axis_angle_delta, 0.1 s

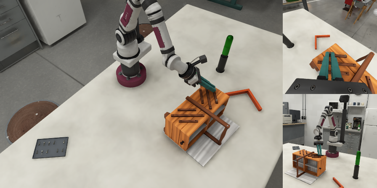R 453 42 177, 61 45 -65, 61 -79 3, 6. Camera 645 -603 921, -44 45 -78, 77 64 -6

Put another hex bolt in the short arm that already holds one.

position: -0.1 0.0 -0.5; rotation: 0.07 -1.00 0.01 0.2; gripper: 0.3
